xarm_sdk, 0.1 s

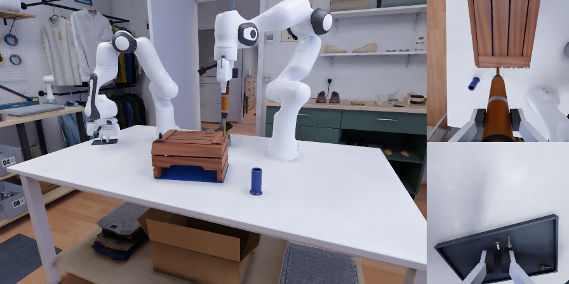R 222 -714 18, 0 0 -100, 34 -94 0, 9. L 398 159 374, 1 -3 -100, -97 -23 -1, 31. Camera 1372 523 468, -88 -38 -29, -39 92 -1
right.set_servo_cartesian([221.7, -713.6, 17.7, 180.0, -0.2, 19.9])
right.set_gripper_position(99)
left.set_servo_cartesian([398.4, 159.1, 373.5, -179.5, -1.6, -76.7])
left.set_gripper_position(327)

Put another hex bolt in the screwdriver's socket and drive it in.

right.set_servo_cartesian([221.7, -713.6, 15.7, 180.0, -0.2, 19.9])
right.set_gripper_position(102)
left.set_servo_cartesian([398.4, 159.0, 371.5, -179.4, -1.5, -76.7])
left.set_gripper_position(0)
